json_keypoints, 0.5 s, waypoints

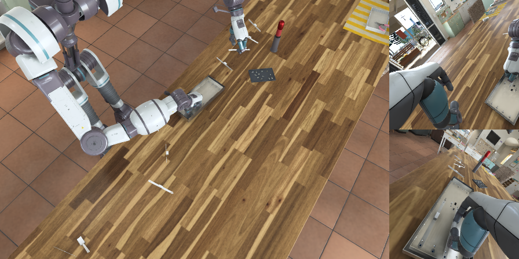R 532 234 9, 0 1 -100, 15 99 1, 5, tips 25 39 133, 27 73 135, 9 55 79. L 603 520 282, 0 0 -100, -87 50 0, 17, tips 24 -32 134, 25 -85 135, 8 -54 93. Base. Camera 1118 -587 1469, -30 42 -86, 82 58 0
{"right": {"points": [532.6, 233.1, 129.3, 530.3, 221.5, 9.2, 534.1, 246.0, 9.3], "thumb": [24.5, 39.1, 133.1], "index": [27.2, 73.0, 134.7], "middle": [8.6, 55.4, 79.0]}, "left": {"points": [603.2, 519.8, 402.1, 586.5, 529.2, 282.1, 618.9, 510.6, 282.0], "thumb": [24.0, -32.0, 133.5], "index": [25.4, -85.0, 135.0], "middle": [8.3, -54.4, 92.8]}, "base": [0.0, 0.0, 0.000]}

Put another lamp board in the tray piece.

{"right": {"points": [533.6, 232.7, 123.3, 531.6, 223.5, 3.3, 534.7, 243.3, 3.4], "thumb": [24.5, 42.4, 131.9], "index": [27.4, 70.1, 133.7], "middle": [8.6, 54.9, 79.1]}, "left": {"points": [603.2, 519.8, 402.2, 586.3, 529.4, 282.2, 619.2, 510.5, 282.1], "thumb": [23.8, -31.7, 133.5], "index": [25.2, -85.1, 135.0], "middle": [8.3, -54.5, 92.9]}, "base": [0.0, 0.2, 0.000]}
